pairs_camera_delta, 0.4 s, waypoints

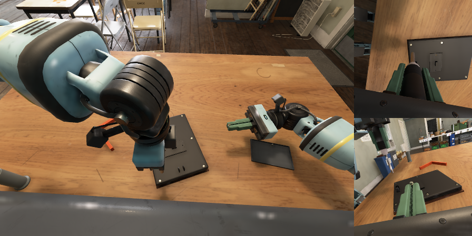R 181 27 500, -99 15 -1, -13 -80 59, 2. L -47 92 357, 0 59 81, -2 -81 59, 31. Base. Head 3 54. Camera 555, 0 -59 -81

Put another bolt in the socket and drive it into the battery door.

R: position x=-3 y=+0 z=+0 grip=+2 | L: position x=+76 y=-78 z=+1 rotation rx=+0.0 ry=+1.3 rz=+1.7 grip=-30 | base forward=+0 left=+0 turn_left=+0.0
